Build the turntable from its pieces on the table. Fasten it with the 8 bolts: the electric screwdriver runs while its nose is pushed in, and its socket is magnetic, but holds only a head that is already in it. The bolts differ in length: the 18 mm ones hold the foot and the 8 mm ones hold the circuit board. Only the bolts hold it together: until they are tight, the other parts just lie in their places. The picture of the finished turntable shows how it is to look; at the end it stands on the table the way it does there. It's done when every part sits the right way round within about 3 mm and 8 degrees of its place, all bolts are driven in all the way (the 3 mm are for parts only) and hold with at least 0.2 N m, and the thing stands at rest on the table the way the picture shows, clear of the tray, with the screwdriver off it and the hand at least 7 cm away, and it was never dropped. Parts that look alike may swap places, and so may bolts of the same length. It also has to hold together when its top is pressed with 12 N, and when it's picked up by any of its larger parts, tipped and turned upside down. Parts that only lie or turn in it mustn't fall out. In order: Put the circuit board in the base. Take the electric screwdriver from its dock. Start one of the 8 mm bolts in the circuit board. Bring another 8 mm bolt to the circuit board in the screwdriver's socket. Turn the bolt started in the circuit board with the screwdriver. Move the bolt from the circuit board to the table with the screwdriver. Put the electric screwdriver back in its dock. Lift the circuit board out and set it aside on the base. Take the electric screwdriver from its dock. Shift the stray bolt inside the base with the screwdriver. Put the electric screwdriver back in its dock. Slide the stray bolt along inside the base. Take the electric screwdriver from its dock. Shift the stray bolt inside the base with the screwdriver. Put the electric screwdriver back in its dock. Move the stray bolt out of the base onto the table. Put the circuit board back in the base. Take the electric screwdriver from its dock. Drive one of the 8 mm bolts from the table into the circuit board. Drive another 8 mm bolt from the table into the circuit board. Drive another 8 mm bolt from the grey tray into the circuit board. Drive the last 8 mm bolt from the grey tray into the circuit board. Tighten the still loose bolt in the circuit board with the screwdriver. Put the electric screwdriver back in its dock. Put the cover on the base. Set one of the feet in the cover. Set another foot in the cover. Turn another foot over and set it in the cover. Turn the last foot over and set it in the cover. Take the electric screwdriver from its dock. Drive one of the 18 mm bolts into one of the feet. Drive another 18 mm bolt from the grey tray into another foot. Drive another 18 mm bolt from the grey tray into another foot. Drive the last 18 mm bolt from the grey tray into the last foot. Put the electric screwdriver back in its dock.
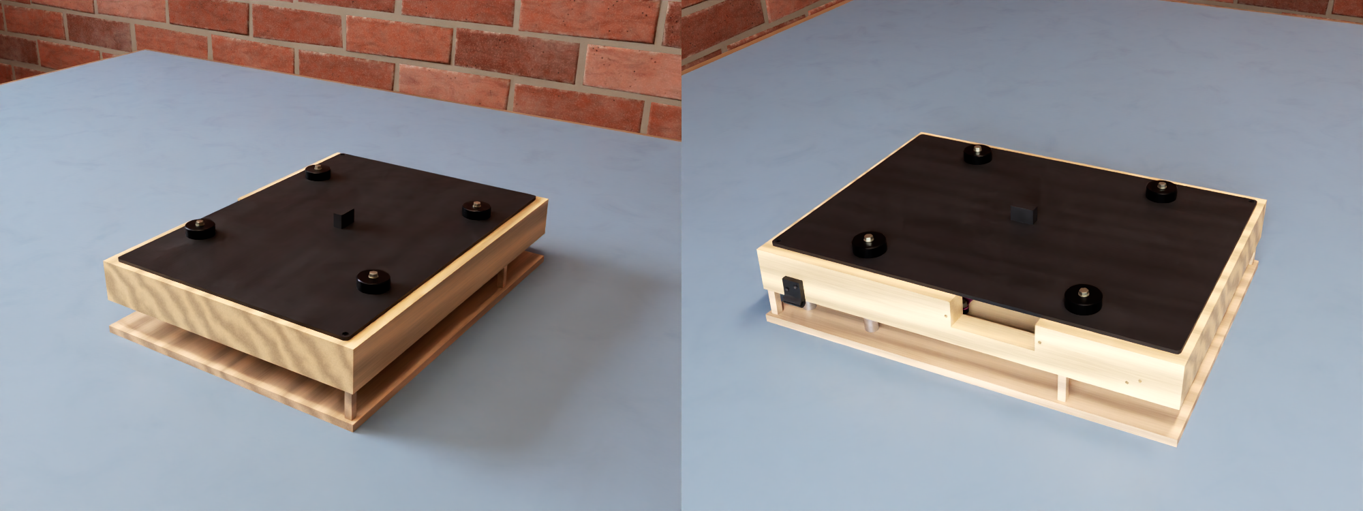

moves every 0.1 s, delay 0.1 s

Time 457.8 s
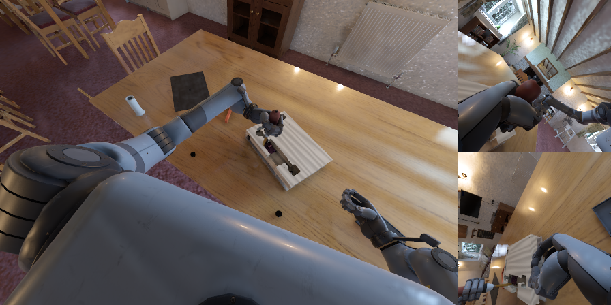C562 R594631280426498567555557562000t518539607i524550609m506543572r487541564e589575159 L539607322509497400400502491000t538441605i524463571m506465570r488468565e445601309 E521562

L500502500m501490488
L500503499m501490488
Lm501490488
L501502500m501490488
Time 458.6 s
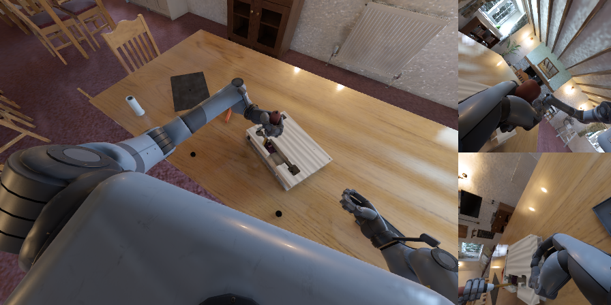C562 R594631280426498567555557562000t518539607i524550609m506543572r487541564e589575159 L539607322509498400400502491000t538441605i524463571m506465570r488468565e445601309 E521562

L499502500m501490488
L500502500m501490488
Lm501490488
L500503501m501490488
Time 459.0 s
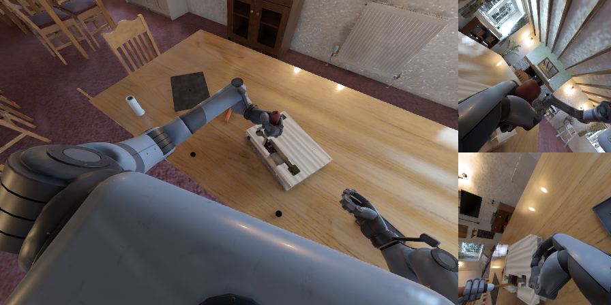C562 R594631280426498567555557562000t518539607i524550609m506543572r487541564e589575159 L539608322509498400400502491000t538441605i524463571m506464570r488468565e445601309 E521562

Lm501490488
Lm501490488
Lm501490488
Lm501490488r499489486
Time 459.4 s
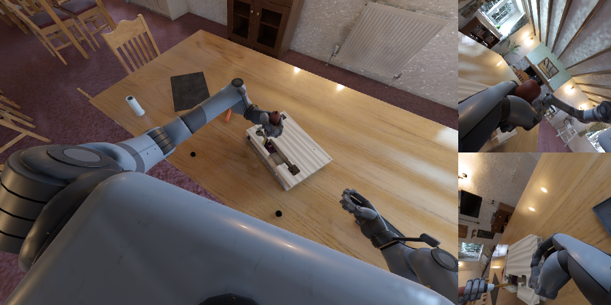C562 R594631280426498567555557562000t518539607i524550609m506543572r487541564e589575159 L539608322509498400400502491000t538441605i524463571m506464570r488468565e445601309 E521562

Lm501490488r499489486
Lm501490488
L500503501m501490488r499489487
Lm501490488r499489487
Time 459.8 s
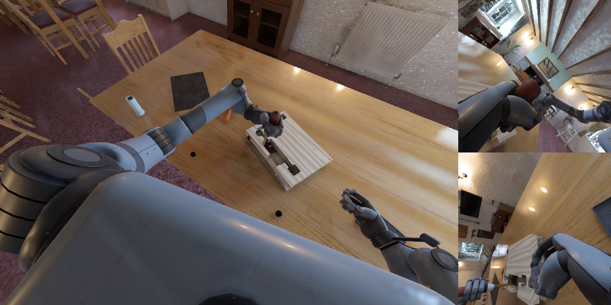C562 R594631280426498567555557562000t518539607i524550609m506543572r487541564e589575159 L539608322509498400400502491000t538441605i524463571m506465570r488468565e445601309 E521562

Lm501490488r499489487
Lm501490488
Lm501490488
Lm501490488
